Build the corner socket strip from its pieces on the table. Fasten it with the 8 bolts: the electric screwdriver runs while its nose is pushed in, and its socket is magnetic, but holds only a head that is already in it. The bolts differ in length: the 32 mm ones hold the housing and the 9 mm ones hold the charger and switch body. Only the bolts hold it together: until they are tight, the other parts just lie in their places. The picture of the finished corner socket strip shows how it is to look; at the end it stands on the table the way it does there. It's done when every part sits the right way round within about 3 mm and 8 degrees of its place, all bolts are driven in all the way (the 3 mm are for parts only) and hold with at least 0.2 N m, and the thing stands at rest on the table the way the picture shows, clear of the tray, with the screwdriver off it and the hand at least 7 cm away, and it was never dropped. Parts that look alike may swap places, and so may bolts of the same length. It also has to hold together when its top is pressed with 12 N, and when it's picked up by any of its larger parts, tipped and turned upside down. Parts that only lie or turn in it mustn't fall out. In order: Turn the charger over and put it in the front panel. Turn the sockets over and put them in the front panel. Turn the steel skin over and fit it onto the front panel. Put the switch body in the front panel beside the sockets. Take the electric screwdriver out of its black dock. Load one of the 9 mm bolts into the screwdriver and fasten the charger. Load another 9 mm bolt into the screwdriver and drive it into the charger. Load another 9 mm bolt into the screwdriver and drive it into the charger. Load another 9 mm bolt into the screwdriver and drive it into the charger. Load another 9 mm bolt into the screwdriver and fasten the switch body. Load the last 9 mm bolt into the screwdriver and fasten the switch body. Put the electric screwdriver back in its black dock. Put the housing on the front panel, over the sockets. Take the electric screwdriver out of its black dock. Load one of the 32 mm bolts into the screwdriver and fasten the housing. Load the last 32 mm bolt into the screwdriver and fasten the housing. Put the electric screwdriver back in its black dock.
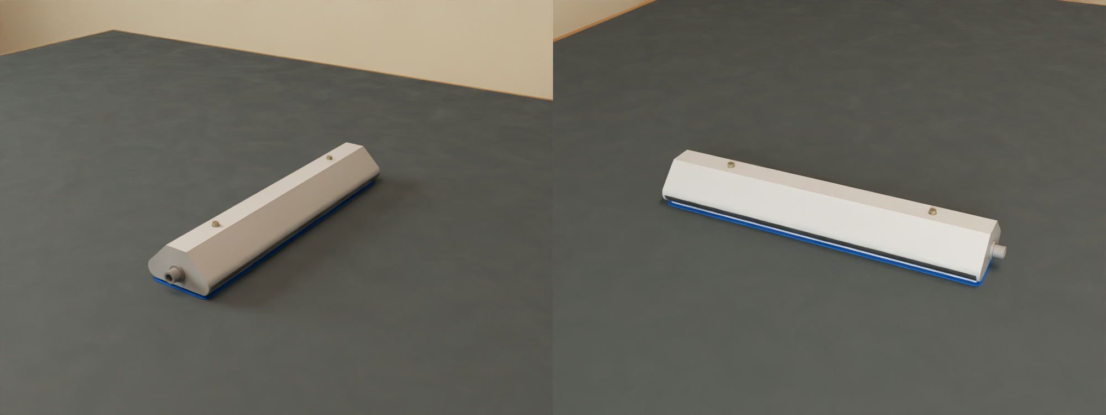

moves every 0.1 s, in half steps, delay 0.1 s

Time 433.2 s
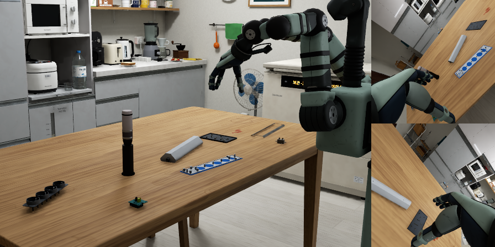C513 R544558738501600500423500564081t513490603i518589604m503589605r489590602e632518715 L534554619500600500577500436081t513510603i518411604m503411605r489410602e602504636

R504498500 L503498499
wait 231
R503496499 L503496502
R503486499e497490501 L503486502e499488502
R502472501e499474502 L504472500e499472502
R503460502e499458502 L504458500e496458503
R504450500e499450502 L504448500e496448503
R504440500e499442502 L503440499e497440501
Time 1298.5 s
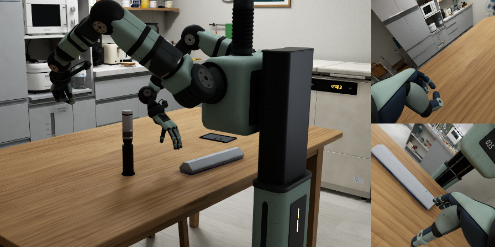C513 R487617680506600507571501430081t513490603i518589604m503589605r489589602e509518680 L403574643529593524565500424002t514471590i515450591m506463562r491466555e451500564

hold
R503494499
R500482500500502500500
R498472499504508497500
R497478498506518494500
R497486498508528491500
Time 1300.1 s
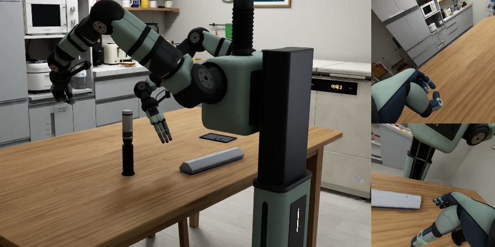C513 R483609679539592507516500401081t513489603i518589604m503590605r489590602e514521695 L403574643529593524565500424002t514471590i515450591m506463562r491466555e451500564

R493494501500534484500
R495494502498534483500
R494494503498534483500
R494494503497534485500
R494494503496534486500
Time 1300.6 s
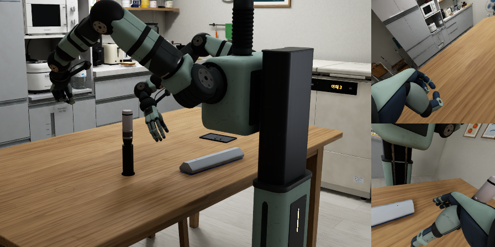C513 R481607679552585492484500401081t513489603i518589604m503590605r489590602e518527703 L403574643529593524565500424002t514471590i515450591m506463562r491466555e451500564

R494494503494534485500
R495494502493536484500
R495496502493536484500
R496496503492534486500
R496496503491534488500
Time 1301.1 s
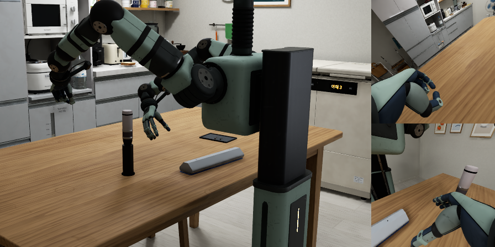C513 R479606679558577472457500410081t513489603i518589604m503590605r489590602e523532711 L403574643529593524565500424002t514471590i515450591m506463562r491466555e451500564

R495496502491534488500
R495496502489534487500
R497494501488534489500
R496494503488534489500
R496494503487534490500
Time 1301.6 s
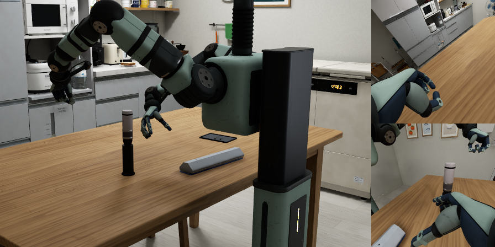C513 R477605679553565446429500430081t513489603i518589604m503590605r489590602e531537719 L403574643529593524565500424002t514471590i515450591m506463562r491466555e451500564

R496496503487536490500
R497496501486536492500
R496496500485534494500
R497496501485534494500
R497496501483534493500
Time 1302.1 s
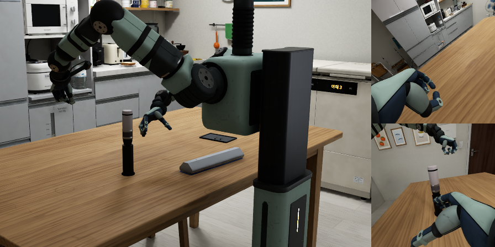C513 R475603679539554426412500453081t513489603i518589604m503590605r489590602e541542725 L403573643529593524565500424002t514471590i515450591m506463562r491466555e451500564

R498496499484536496500
R499496497483536497500
R497494496483534497500e545532514
R497496496482534499500
R497496498484534500500
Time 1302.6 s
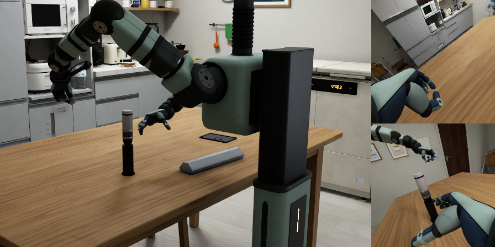C513 R472602678512539409401500487081t513489603i518589604m503590605r489590602e553548730 L403573643529593524565500424002t514471590i515450591m506463562r491466555e451500564

R497496496484534500500
R497494496483536502500
R499496497485536503500
R499496497484534505500
R498498495484534505500
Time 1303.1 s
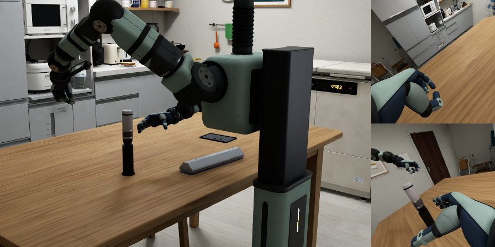C513 R470600677482524405402500519081t513489603i518589604m503590605r489590602e563555732 L403574643529593524565500424002t514471590i515450591m506463562r491466555e450499564

R498500495484536505500
R498498495484536507500
R498498492486534508500
R496498491486534508500
R496500491488532509500
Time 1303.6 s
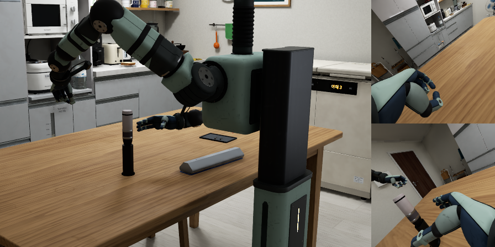C513 R468599677454511412411500546081t513489603i518589604m503590605r489590602e568564731 L403573643529593524565500424002t514471590i515450591m506463562r491466555e450499564

R493500487491526509500
R486496481494514506500
R482496479
R489498487
R497498494
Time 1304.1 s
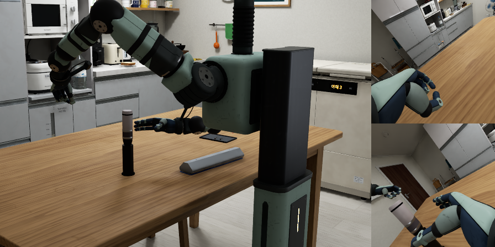C513 R464599673436500423423500564081t513489603i518589604m503590605r489590602e564573727 L403573643529593524565500424002t514471590i515450591m506463562r491466555e450499564

hold
R503498499
hold
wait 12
R496498491
R486498476
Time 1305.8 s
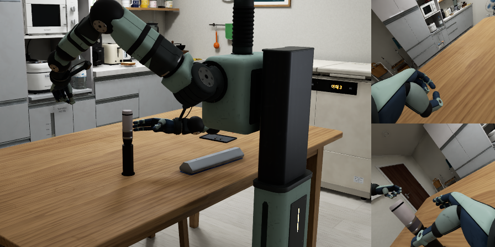C513 R463599672436500423423500564081t513489603i518589604m503590605r489590602e563573727 L403573643529593524565500424002t514471590i515450591m506463562r491466555e450499564

R474500465498500499500
R468500459
R467498456
R467498456
R466498458e457522478
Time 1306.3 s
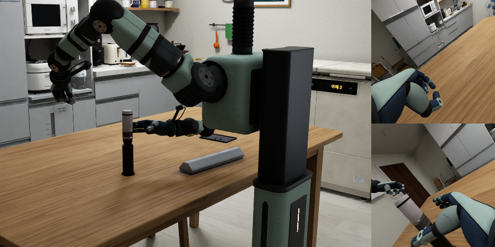C513 R457599665436500423423501564081t513489603i518589604m503590605r489590602e554576724 L403574643529593524565500424002t514471590i515450591m506463562r491466555e450499564

R467498456
R467498456
R466498458498502499500
R470500463
R475500470
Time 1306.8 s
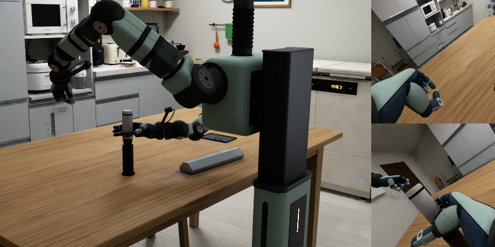C513 R447599652436500423423501564081t513489603i518589604m503590605r489590602e543581717 L403573643529593524565500424002t514471590i515450591m506463562r491466555e451500564

R485500482
R495498493
R503498499
hold
hold
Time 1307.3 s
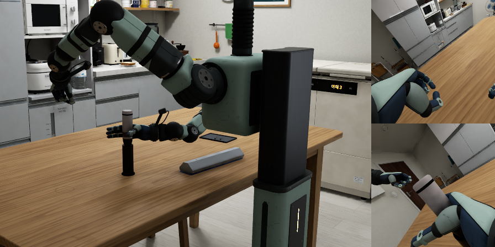C513 R443599648436500424424502564081t513489603i518589604m503590605r489590602e538582713 L403574643529593524565500424002t514471590i515450591m506463562r491466555e451500564

Rt500501500i500499500m500499500r500498500
Rt500504501i500496501m500495500r500495500
Rt500506501i500495501r500494500
Rt500508501i500493501m500495500r500495500
Rt500507500m500495500r500494500
Rt500506500i500496500m500495500r500494500
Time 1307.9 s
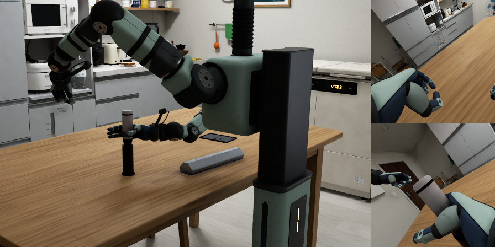C513 R443599648436500424424501564074t513497604i518582606m503584605r489583602e538582713 L403574643529593524565500424002t514471590i515450591m506463562r491466555e451500564

Rt500505500i500497500m500495500r500495500
Rt500506500i500497499m500495500r500494500
Rt500506500i500497500m500495500r500494500
Rt500506500i500496500m500495500r500495500
Rt500505500i500495500m500495500r500495500
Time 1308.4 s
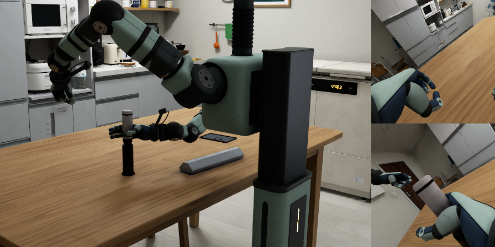C513 R443599648436500424424501564059t513505604i518576605m503576605r490574602e538582713 L403574643529593524565500424002t514471590i515450591m506463562r491466555e451500564

Rt500505500m500495500r500495500
Rt500505500i500496500m500495500r500495500
Rt500505500i500495500m500495500r500495500
Ri500495500m500495500r500495500
Rt500504500i500495500m500495500r500495500
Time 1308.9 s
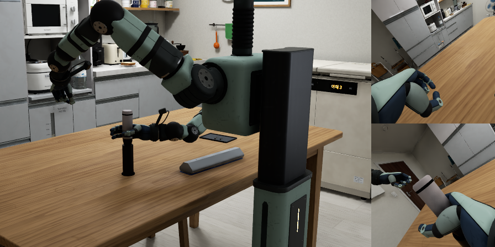C513 R443599648436500424424501564044t513512604i518569605m503569605r490567602e538582713 L403574643529593524565500424002t514471590i515450591m506463562r491466555e451500564

Rt500503500i500495500m500495500r500495500
Rt500504500i500495500m500495500r500495500
Ri500495500m500495500r500495500
Rt500504500i500495500m500495500r500495500
Rt500504500i500495500m500495500r500495500
